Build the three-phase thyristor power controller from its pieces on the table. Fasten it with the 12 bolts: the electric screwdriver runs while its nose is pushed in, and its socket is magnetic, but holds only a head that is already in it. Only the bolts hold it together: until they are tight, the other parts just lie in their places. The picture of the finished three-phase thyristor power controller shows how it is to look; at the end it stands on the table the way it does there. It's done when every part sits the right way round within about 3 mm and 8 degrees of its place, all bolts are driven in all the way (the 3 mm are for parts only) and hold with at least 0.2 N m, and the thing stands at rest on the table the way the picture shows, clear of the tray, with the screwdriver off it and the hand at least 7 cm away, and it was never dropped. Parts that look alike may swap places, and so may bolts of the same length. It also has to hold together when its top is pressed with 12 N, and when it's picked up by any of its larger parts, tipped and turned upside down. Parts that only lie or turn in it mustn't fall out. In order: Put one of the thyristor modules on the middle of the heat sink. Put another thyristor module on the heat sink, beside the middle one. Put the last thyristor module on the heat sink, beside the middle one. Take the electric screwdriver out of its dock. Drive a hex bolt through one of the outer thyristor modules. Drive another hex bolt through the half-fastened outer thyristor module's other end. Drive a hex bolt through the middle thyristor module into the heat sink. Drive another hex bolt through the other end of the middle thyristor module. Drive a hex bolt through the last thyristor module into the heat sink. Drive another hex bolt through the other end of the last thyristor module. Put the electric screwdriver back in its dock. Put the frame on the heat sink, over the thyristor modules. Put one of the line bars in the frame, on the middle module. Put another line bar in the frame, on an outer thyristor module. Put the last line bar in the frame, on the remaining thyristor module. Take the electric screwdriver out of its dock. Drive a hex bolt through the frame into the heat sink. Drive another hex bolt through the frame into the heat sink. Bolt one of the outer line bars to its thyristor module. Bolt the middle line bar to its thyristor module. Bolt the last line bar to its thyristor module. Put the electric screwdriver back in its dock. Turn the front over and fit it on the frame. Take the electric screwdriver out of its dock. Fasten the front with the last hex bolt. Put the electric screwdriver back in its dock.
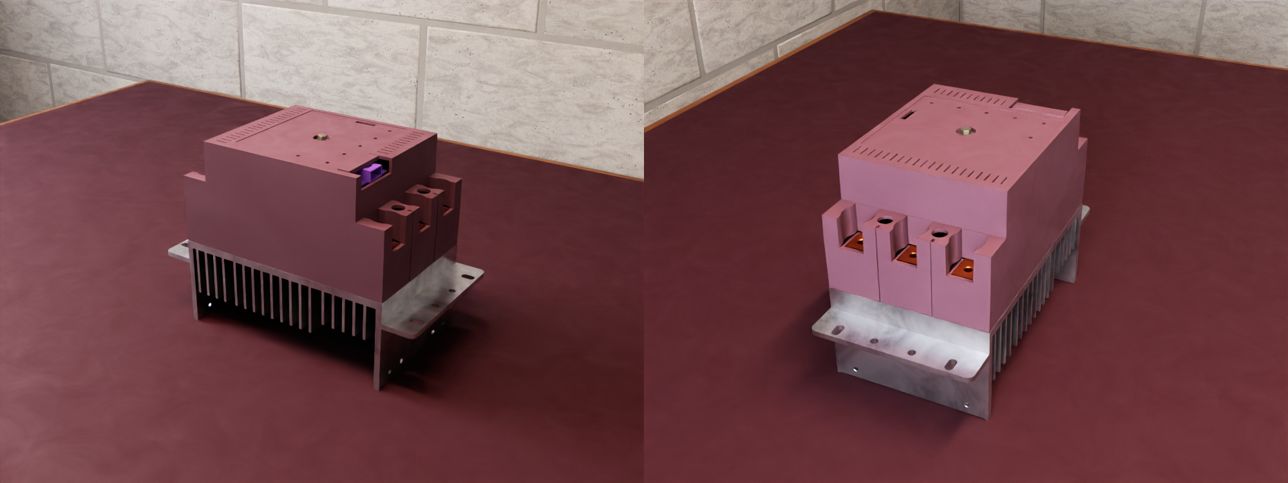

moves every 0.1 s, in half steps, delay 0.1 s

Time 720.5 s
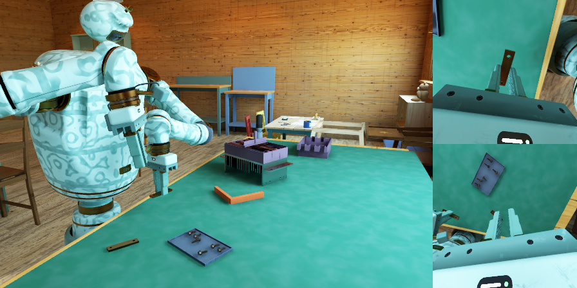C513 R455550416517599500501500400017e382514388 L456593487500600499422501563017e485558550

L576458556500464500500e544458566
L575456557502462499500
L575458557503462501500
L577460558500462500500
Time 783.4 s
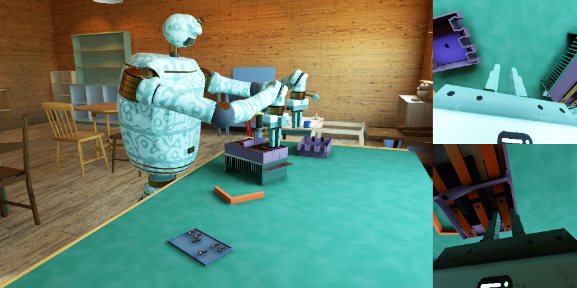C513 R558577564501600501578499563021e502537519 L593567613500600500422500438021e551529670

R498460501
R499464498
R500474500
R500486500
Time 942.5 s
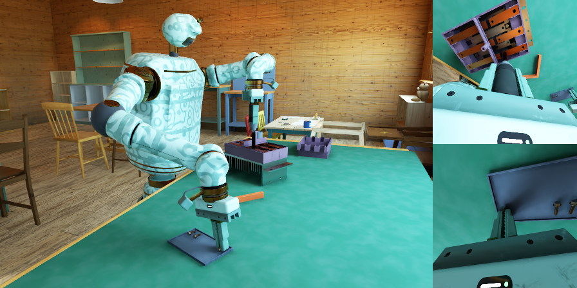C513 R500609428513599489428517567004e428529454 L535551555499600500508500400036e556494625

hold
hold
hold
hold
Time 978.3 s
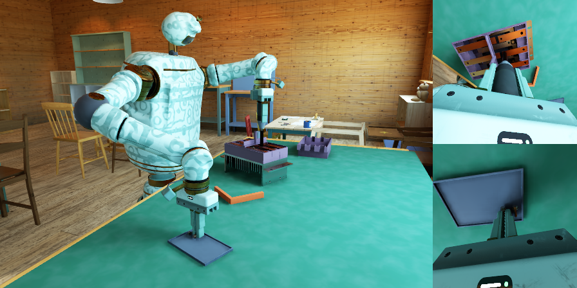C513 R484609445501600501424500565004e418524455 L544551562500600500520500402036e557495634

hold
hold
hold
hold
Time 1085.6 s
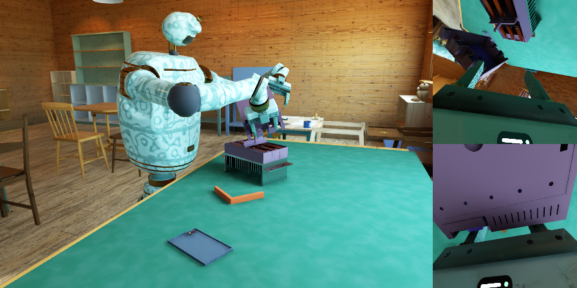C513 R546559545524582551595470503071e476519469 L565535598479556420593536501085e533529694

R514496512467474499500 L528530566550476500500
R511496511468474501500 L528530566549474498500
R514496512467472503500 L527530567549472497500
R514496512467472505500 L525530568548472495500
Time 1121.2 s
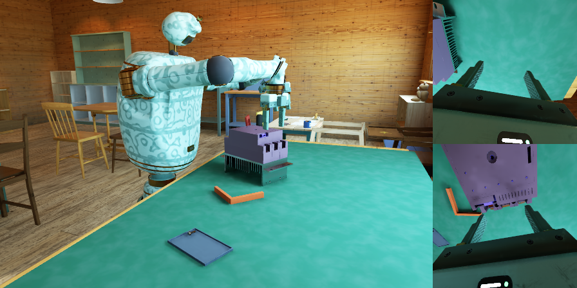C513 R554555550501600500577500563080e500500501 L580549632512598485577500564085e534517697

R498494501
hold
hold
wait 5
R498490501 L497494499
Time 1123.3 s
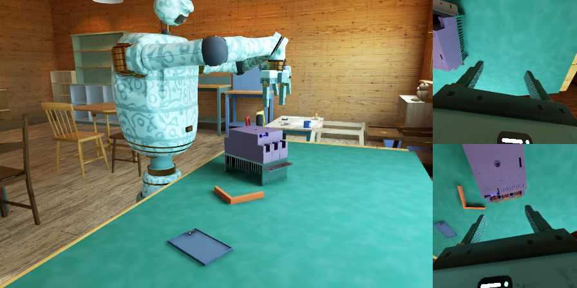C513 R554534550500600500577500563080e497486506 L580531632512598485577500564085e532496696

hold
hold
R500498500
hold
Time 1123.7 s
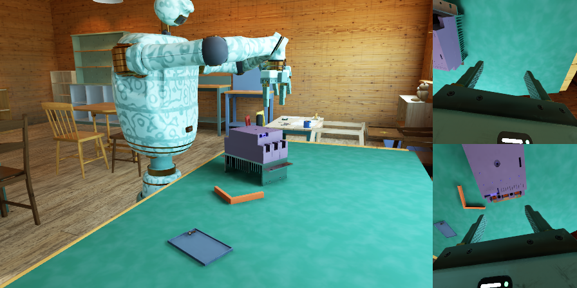C513 R554534550500600500577500563080e497485506 L580530632512598485577500564085e532496696

hold
hold
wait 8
L499500503501502502477
L496504511503504501500
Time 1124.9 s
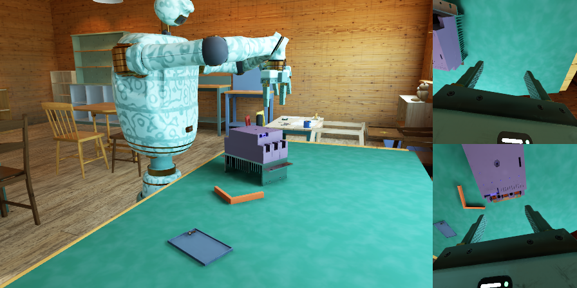C513 R554534550500600500577500563080e497485506 L580530632512598485577500564082e532496696

L490510522503506501500
L481520541504512500500
L476528560506518499500
L471536575507524501500
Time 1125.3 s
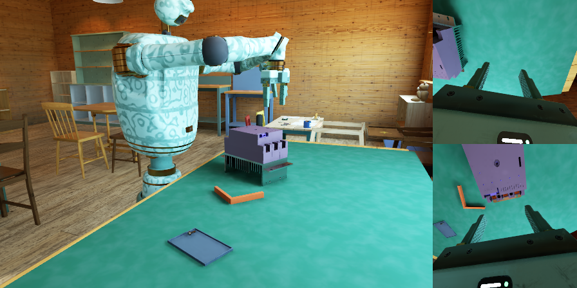C513 R554534550500600500577500563080e497485506 L577534639511599488582499558062e529496700

L470542582508526503500
L468542583508526503500
L467540581508526503500
L468538583509526505500
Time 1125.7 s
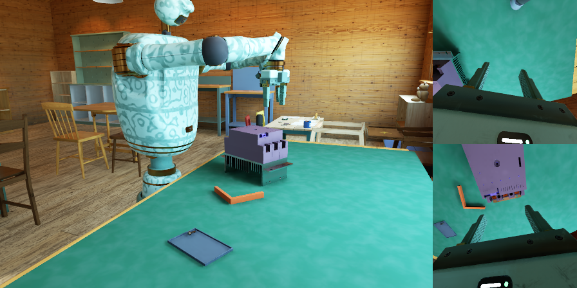C513 R554534550500600500577500563080e497485506 L571544657507599492591497541062e516491710

L469536585509526505500
L469536585508526503500
L469536581506524504500
L472532573506522504500
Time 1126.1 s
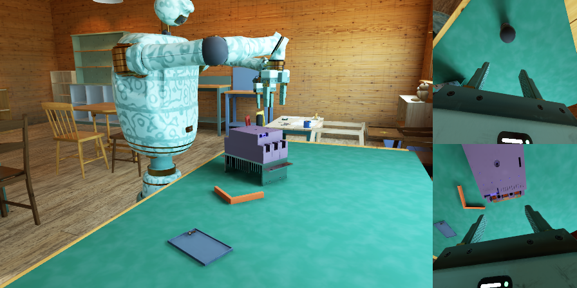C513 R554534550500600500577500563080e497485506 L564552676503600497598498522062e504483715

L478526560506520504500
L484518539503514503500
L491512524503508501500
L496504511
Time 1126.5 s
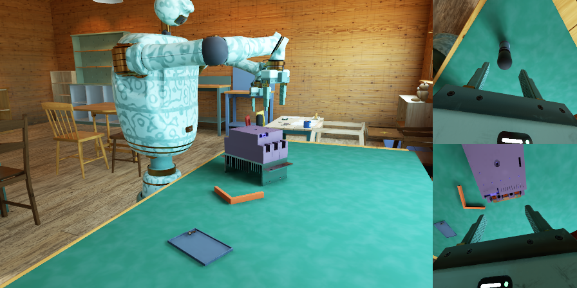C513 R554534550500600500577500563080e497485506 L560558687500600499600500509062e498480717

hold
hold
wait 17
L499504498
L499510498
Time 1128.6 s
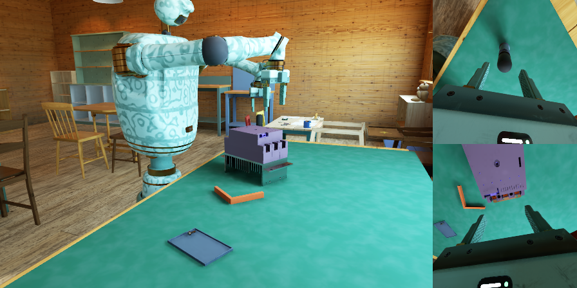C513 R554534550500600500577500563080e497485506 L560558688500600500600500508062e498479717

L499522498
L499536498498500501500
L497546499
L497550499
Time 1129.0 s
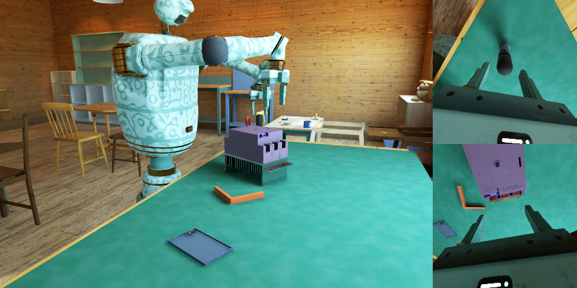C513 R554534550500600500577500563080e497485506 L560563687500600500600500508062e500481716

L497550499
L497548499
L497544499499500498500
L498538501
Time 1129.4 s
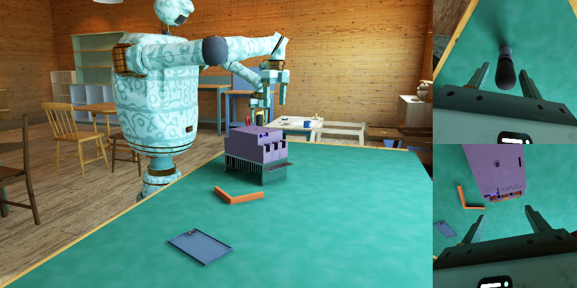C513 R554534550500600500577500563080e497485506 L560575687500600499600501508062e504484715

L497528499
L499518498
L500508500
L500502500
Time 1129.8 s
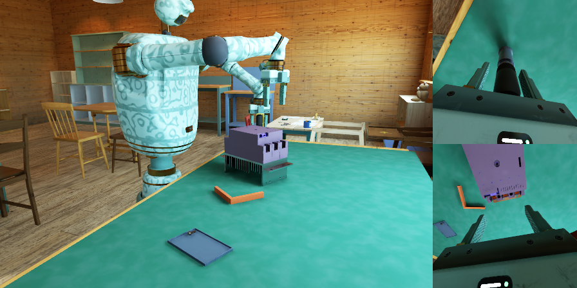C513 R554534550500600500577500563080e497485506 L560581687500600499600500508062e506486715

hold
L500500500500500500460
L498500501500500500460
L498498501500500500460
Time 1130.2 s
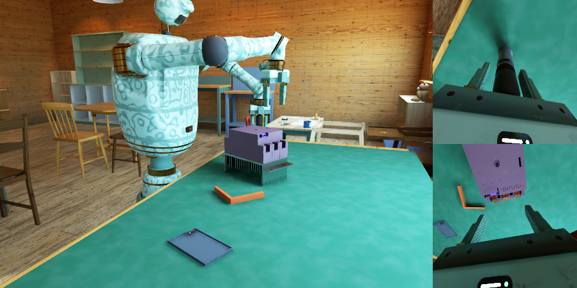C513 R554534550500600500577500563080e497485506 L560582687500600499600500508044e506486714

L496500500500500500490
L496500500500500500490
L496498500501500502490
hold
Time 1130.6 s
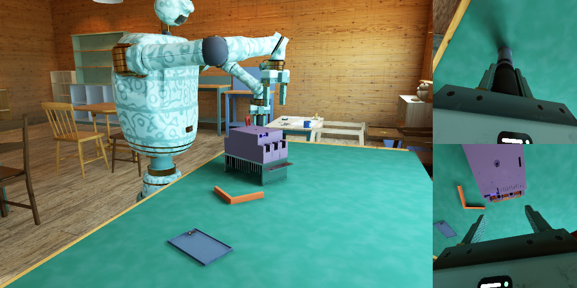C513 R554534550500600500577500563080e497485506 L560582687501600499600499508037e506486715

hold
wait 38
R497500497500502500460
R492504492500510500460 L496492500
R487510484500520500460 L496482500
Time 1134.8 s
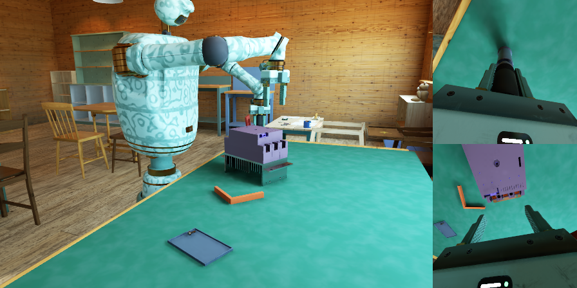C513 R554534550500600500578500563071e497485506 L560582687501600499600499508037e506486715

R477518466500538500469 L497466499
R464526452501556502500 L500450500
R457534440502572504500 L499440498e477486508
R455538435502582504500 L501436497
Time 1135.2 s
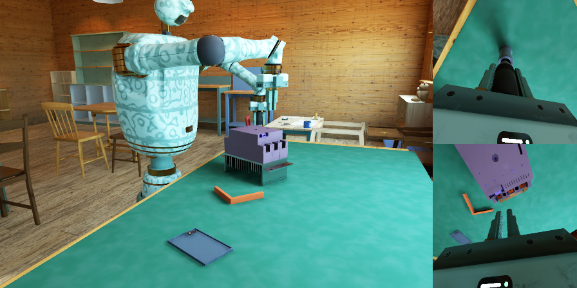C513 R549538543500600500592500538010e493486498 L560575687500600499600500508037e504484715

R453540431500584504500 L501434497
R453542431500584504500 L498434496
R452542434501586506500 L498434494
R452540434501586506500 L499436492
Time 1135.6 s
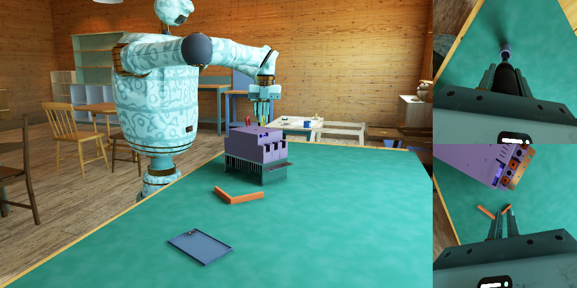C513 R539548529498600501597502476010e483486483 L560561687500600499600500508037e499480717

R454538433498584505500 L497438477500504500500
R453538431499584507500 L495440459500510500500
R453540431499584507500 L493442438500514500500e514508496
R454542433499584507500 L493442423500516500500
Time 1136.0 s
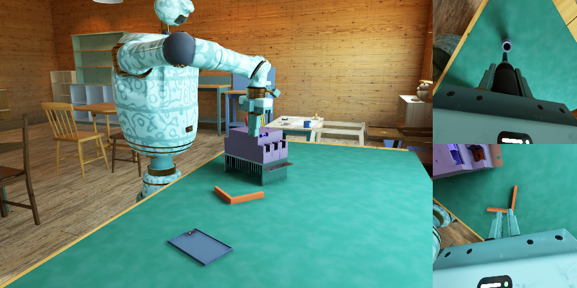C513 R528557514495600503561506421010e472486472 L559548682500600499600500505037e497478717

R453540435497584508500 L491444417498518501500
R451540436497584508500 L490444415498520501500
R452542434497584508500 L490444415500520500500
R451542432497584508500 L488446416500518500500
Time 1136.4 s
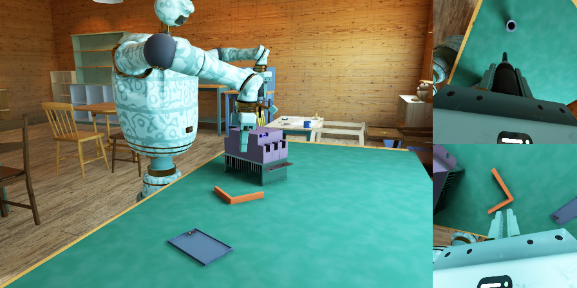C513 R517566499492600506500506400010e461488464 L557535664500600499600500491037e505482715

R451542432495584509500 L487448414498518501500e579554460
R449542433495584509500 L488450412498520501500e587550445
R452542434495584509500 L489458409500520500500e586528437
R453542431495584509500 L488468405500518500500e580504433
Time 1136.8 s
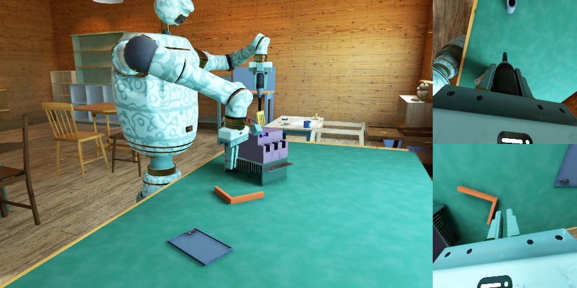C513 R507576485490599509439501421010e449489460 L554524646500600499597500477037e521492706

R452542434493584509500 L486480402498518501500e571486432
R452542434493582509500 L486488402498520501500e563478429
R452540434493582509500e460520493 L487492399498520501500e557472425
R452538434493584509500 L486496397498518501500e552470419
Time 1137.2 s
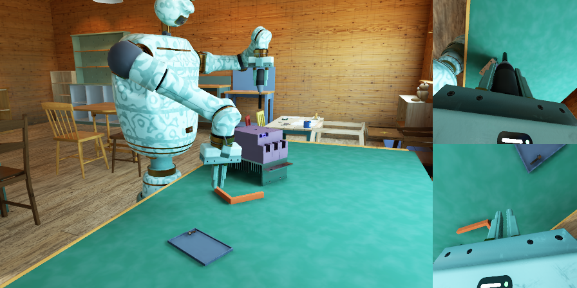C513 R496586470489599511404493474010e440493457 L551519624499600499593500463037e537491691

R451540432491584510500 L486496397500518500500
R454540433491582510500e472524497 L486494397498520501500
R457536440493574509500 L488498396498520501500
R463528450493562509500 L486502397497518499500
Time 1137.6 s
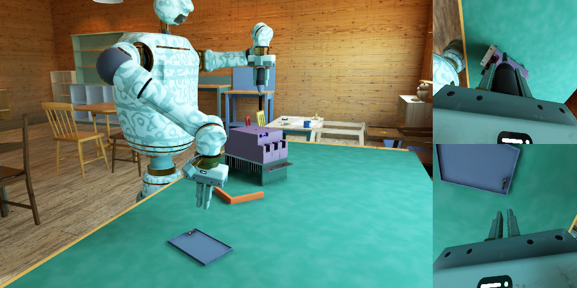C513 R486595455489599513409485538010e434497456 L548518602499600500586501450037e548486671

R476518465494544507500 L485500400497518499500
R486512478497526503500 L486500402498520501500
R492506491498512501500 L487498399498520501500
L486498397497518499500
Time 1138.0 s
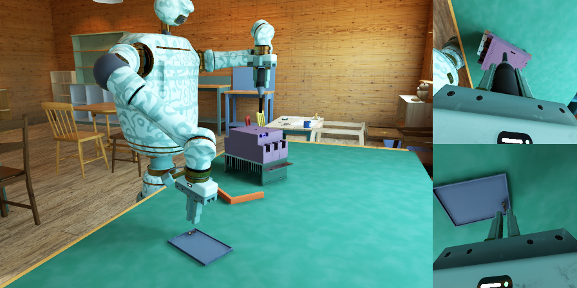C513 R480600447488598514429482568010e432500456 L545519580499600501578501438037e553485648

L484498398497518499500e493514398
R500498500 L483500400496520502500e487508403
L485510404496520502500
L487522410497518499500
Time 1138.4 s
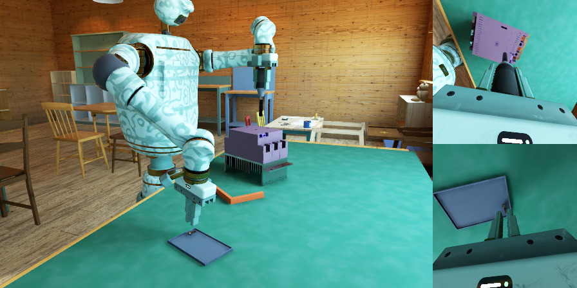C513 R480600446489598514430482569010e432500456 L542519557499600501568501427037e551485626

L489538413497518499500
L491550417498518501500
L492554430498516501500
L492552445497514499500
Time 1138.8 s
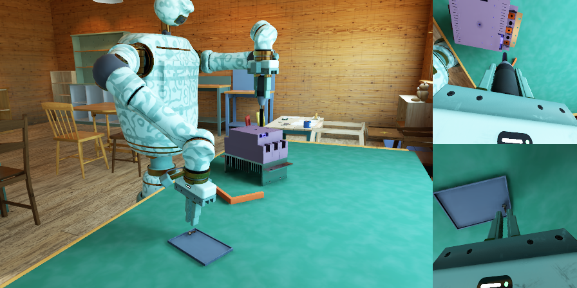C513 R480600446489598513430482569010e432500456 L540527538499600501557501418037e545492607

L492538462496510500500
L493522479496506502500
L496510491498504501500
hold
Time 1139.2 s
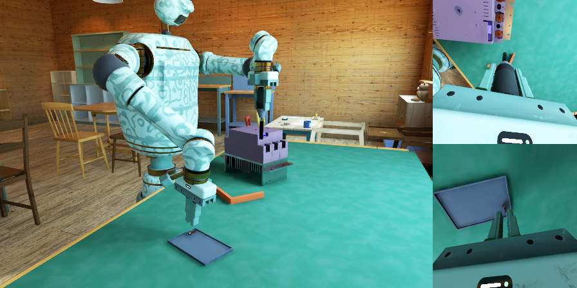C513 R480600446489598513430482569010e432500456 L538535529499600500550500414037e540499599

hold
hold
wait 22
R499500503
R500506504
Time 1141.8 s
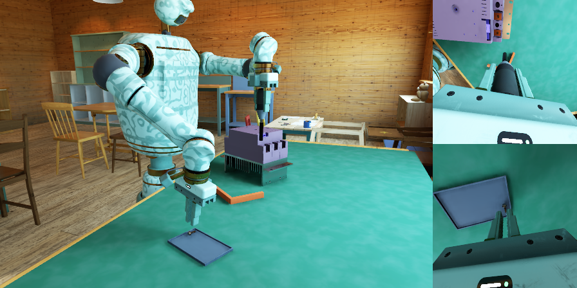C513 R480600446489598514430482569010e432500456 L538536529499600500550500413037e539500599

R502512504
R502518506498500501500
R502522510
R499524509
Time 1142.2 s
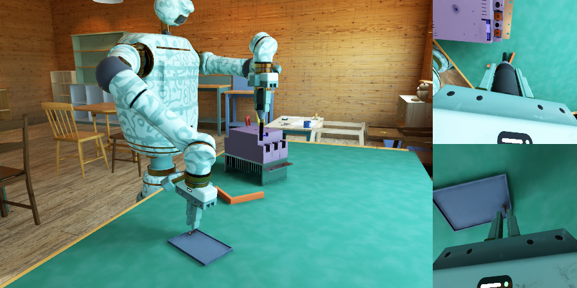C513 R480603447488598513430482569010e433501456 L538536529499600500550500413037e539500599

R498522505
R498518505
R500512504
R499506503
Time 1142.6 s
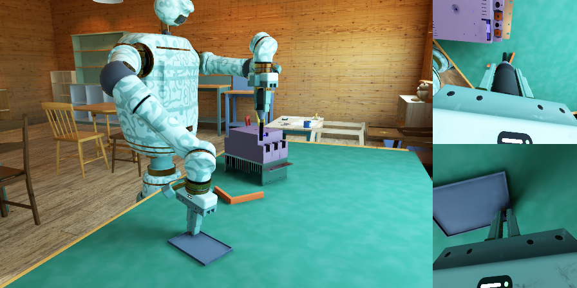C513 R480608449488598513430482569010e435504457 L538536529499600500550500413037e539500599

R498502501
hold
R498500501500500500490
hold
hold
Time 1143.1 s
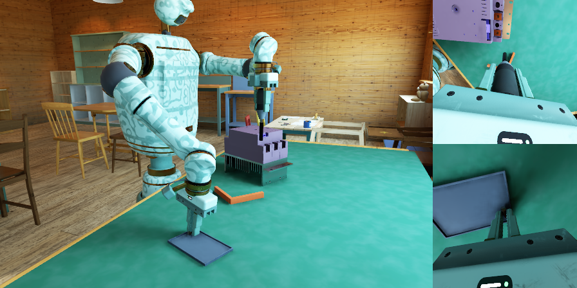C513 R480609449488598513430483569004e436505457 L538536529499600499550500413037e539500599

hold
R498500501
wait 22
R500496500
R503488501
R507478506502494495500
